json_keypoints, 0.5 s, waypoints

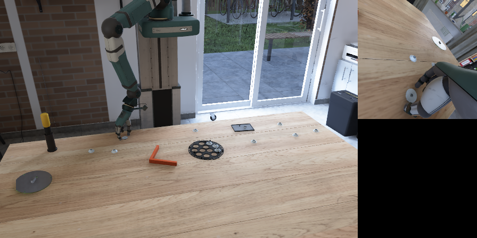R 276 -252 20, -2 3 -100, 61 -79 -4, 26, tips 15 18 125, 15 75 126, 6 43 74. Base. Camera 1682 -269 803, -87 20 -45, 22 97 -1
{"arm": {"points": [278.6, -256.1, 140.2, 261.5, -234.2, 21.2, 289.7, -270.5, 19.4], "thumb": [15.2, 18.3, 124.6], "index": [15.1, 75.3, 125.5], "middle": [6.2, 43.4, 73.9]}, "base": [0.0, 0.0, 0.000]}

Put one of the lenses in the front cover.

{"arm": {"points": [278.3, -254.6, 134.3, 261.5, -233.6, 15.1, 289.6, -269.7, 13.6], "thumb": [14.7, 18.2, 124.9], "index": [14.7, 75.2, 125.5], "middle": [6.2, 43.5, 74.2]}}
